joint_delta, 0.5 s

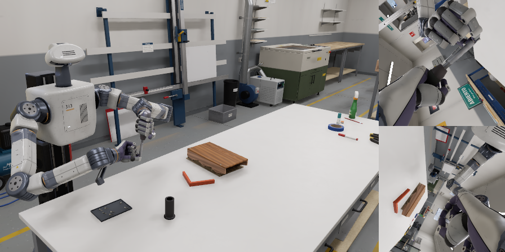R joints 42 32 -31 96 113 -67 -137, 563 -35 234, 59 77 -24, -80 61 -1, 0, tips 18 41 106, 19 54 108, 7 44 65, -10 42 58, -22 41 53. L joints 73 31 -64 112 31 -42 -39, 631 -24 351, 98 -11 -16, 12 99 2, 0, tips 35 -64 103, 20 -38 67, 6 -36 68, -9 -31 66, -21 -29 65. Torso joints 632. Base. Camera 1391 -1005 815, -50 80 -33, 85 53 3

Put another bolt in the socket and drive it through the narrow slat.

R501501500501500500501500t500502498i500498499m500501500r500500500l501500499 L648559308425859807245500t500498499i501493491m499492492r498489489l498489482 B500500500
